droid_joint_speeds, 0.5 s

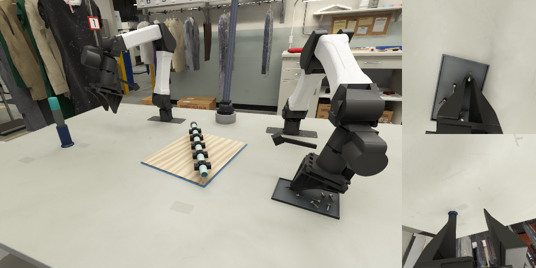R joints -23 -13 116 53 88 -4, 312 -402 127, 40 -13 -91, 31 95 0, 61. L joints -14 38 83 65 75 69, 455 311 16, -2 -27 -96, -99 10 0, 14. Camera 971 268 381, -84 -35 -41, -37 93 -4

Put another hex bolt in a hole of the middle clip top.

[0.00, 0.00, 0.00, 0.00, 0.00, 0.00, 0.18, 0.00, 0.00, -0.03, 0.04, 0.00, 0.00, 1.00]
